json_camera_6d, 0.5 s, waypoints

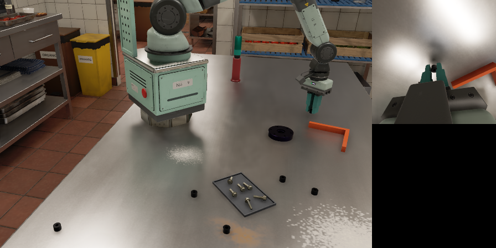R 478 -57 1254, 1 89 46, 61 36 -70, 15. Camera 1318, 0 -89 -46
{"arm": {"position": [0.478, -0.057, 1.254], "rotation": [0.789, -0.287, 0.543, 0.614, 0.360, -0.702], "gripper": 0.015}}

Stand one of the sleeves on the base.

{"arm": {"position": [0.441, -0.071, 1.203], "rotation": [0.789, -0.288, 0.543, 0.615, 0.359, -0.702], "gripper": 0.000}}
